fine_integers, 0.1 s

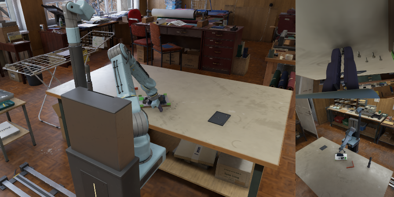R 515 112 778, 16 -41 -90, 94 35 1, 6. Base. Camera -696 -570 1543, 75 49 -44, 54 -84 -2
51454,11194,77769,15636,22551,-3532,642,0,0,0

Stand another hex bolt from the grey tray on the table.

51456,11192,77761,15635,22552,-3533,2144,0,0,1
